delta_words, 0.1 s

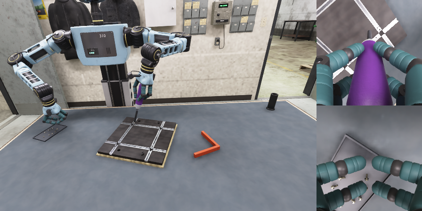R -623 519 832, -3 99 12, 97 0 23, 5, tips 19 -11 109, 19 11 109, -19 11 109, -19 -11 109. L -103 334 743, -30 95 3, -54 -20 82, 10, tips 21 12 129, 19 -14 130, -19 -7 128, -19 8 129. Base. Camera 548, -2 46 89, 100 5 0

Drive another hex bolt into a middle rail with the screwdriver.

R down 12 cw 3 open 1i500500501m500500500r500500500 L right 53 up 2 near 10 tipnear 4 cw 13 tipright 11 close 10t498487494i500521490m499513493r500487493 B500500500
